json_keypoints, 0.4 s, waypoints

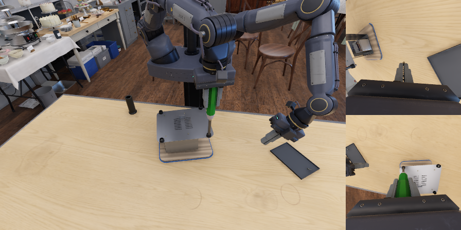R 528 171 290, 0 0 -100, 36 -93 0, 27. L 471 387 80, 7 -55 -83, 3 83 -55, 2. Camera 1000 199 657, -71 -25 -66, -26 96 -8
{"right": {"points": [527.3, 171.6, 410.2, 519.3, 193.1, 290.1, 536.1, 149.3, 290.3]}, "left": {"points": [462.8, 453.5, 179.6, 471.6, 396.2, 74.0, 471.0, 378.1, 86.0]}}

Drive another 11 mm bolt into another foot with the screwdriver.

{"right": {"points": [526.6, 171.1, 406.4, 523.6, 179.9, 286.3, 530.7, 161.2, 286.5]}, "left": {"points": [462.1, 429.1, 184.7, 462.4, 351.1, 92.9, 472.5, 339.1, 105.3]}}
